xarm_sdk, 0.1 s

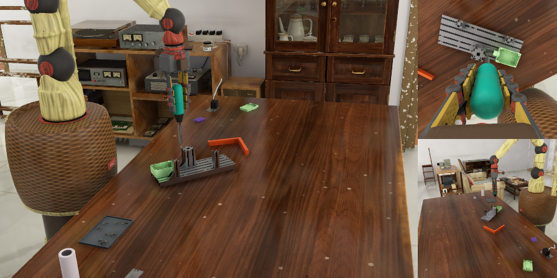R 489 -16 260, -1 1 -100, -50 -87 0, 36. Base. Camera 1052 -1520 809, -27 88 -39, 96 27 -4
arm.set_servo_cartesian([489.5, -16.4, 259.8, -179.8, 0.5, -29.8])
arm.set_gripper_position(229)
base.move(0.0, 0.0, 0.0)

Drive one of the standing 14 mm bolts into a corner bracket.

arm.set_servo_cartesian([489.0, -20.6, 258.4, -179.9, 0.5, -45.3])
arm.set_gripper_position(0)
base.move(0.0, -0.2, 0.0)
